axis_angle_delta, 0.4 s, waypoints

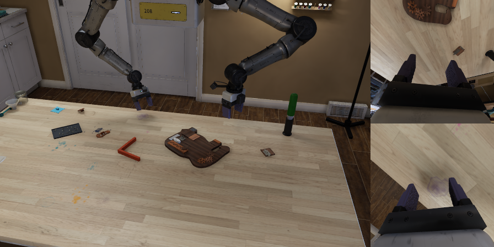R -77 -180 830, 28 38 -88, 80 -60 0, 68. L 230 341 1037, 0 0 -100, -84 55 0, 68. Base. Camera 1513 434 1780, -82 -19 -53, -23 97 0

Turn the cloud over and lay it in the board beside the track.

right position: 0.0 -0.1 0.0
left position: 0.0 -0.1 0.0
base: 0.3 -10.1 0.3
